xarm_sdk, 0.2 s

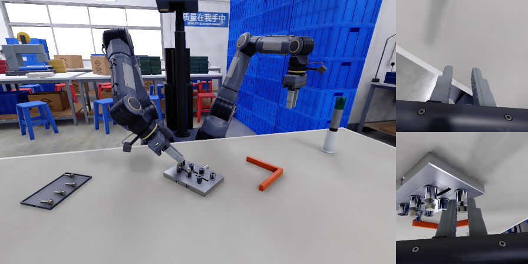R 451 -85 47, 1 66 -75, -100 0 -1, 14. L 332 401 172, 1 0 -100, 50 -86 1, 25. Base. Camera 1046 -164 369, -91 22 -36, 23 97 0
right.set_servo_cartesian([450.7, -85.3, 46.9, -179.3, 41.5, -89.8])
right.set_gripper_position(105)
left.set_servo_cartesian([332.0, 400.7, 172.5, 179.6, -0.3, 30.3])
left.set_gripper_position(197)
base.move(0.0, 0.0, 0.0)

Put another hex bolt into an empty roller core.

right.set_servo_cartesian([450.3, -84.8, 46.4, -179.5, 41.5, -89.8])
right.set_gripper_position(221)
left.set_servo_cartesian([332.0, 400.9, 172.4, 179.6, -0.3, 30.3])
base.move(-0.1, 0.0, 0.0)
